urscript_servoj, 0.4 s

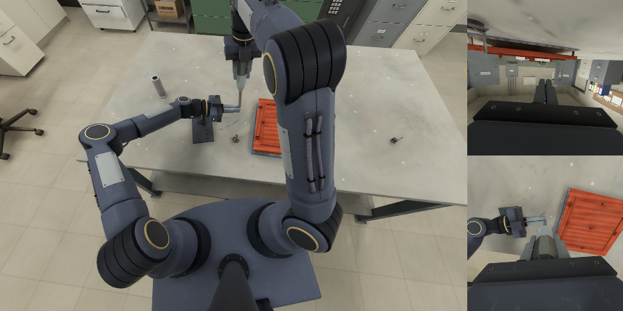R joints -39 45 -44 61 10 84 5, 559 -121 266, 0 1 -100, -2 -100 -1, 34. L joints 23 85 53 73 7 41 75, 560 -109 92, -2 -98 -19, 100 -2 0, 2. Torso joints 456. Base. Camera 37 -10 689, 45 -7 -89, -16 -99 0
servoj([-0.6779, 0.7915, -0.7611, 1.0705, 0.1694, 1.4744, 0.0787]) # right
rq_move(176) # right
servoj([0.4015, 1.4758, 0.9332, 1.2757, 0.1293, 0.7122, 1.3003]) # left
rq_move(251) # left
set_torso([0.456])
set_base([0.000, 0.000, 0.0000])

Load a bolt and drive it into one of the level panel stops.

servoj([-0.6786, 0.7922, -0.7595, 1.0905, 0.1694, 1.4528, 0.0776]) # right
rq_move(253) # right
servoj([0.4245, 1.5233, 0.9679, 1.2617, 0.1461, 0.7353, 1.2576]) # left
rq_move(255) # left
set_base([0.000, 0.000, -0.0003])
